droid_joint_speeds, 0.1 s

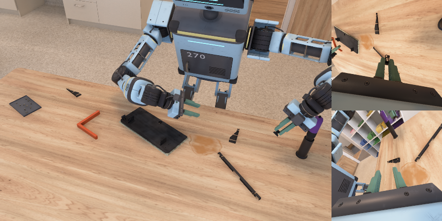R joints 85 21 -51 90 -70 76 -32, 473 37 166, -36 83 -42, 89 18 -41, 33. L joints 143 72 -114 95 -56 74 0, 505 370 182, 5 -49 -87, 32 83 -45, 11. Torso joints 361. Base. Camera 1392 179 942, -73 -22 -65, -30 95 1

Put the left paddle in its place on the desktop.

[-0.04, -0.22, 0.03, -0.16, 0.09, -0.05, -0.21, 0.70, -0.19, 0.08, 0.25, 0.48, 0.30, -0.43, -0.35, 1.00, 0.001, 0.000, 0.000, 0.00]
